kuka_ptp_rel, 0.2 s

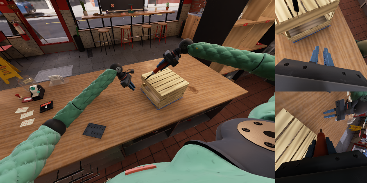R joints 59 83 -61 116 -70 57 -130, 671 -422 1111, 27 59 -76, 32 69 65, 31. L joints 51 11 -59 94 76 -87 127, 686 -213 959, -24 -50 -83, -86 51 -6, 17. Torso joints 763. Base. Head -21 46. Camera 137 -37 1523, 64 -25 -72, -36 -93 0

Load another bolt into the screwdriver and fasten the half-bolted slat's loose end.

R: PTP_REL {A1 2.79, A2 -2.96, A3 0.66, A4 -5.21, A5 -4.12, A6 8.65, A7 1.04}
R: GRIP(20.7)
L: PTP_REL {A1 0.03, A2 4.16, A3 -1.96, A4 4.28, A5 -0.74, A6 -0.39, A7 -7.65}
SET_torso({t1 -2.0})
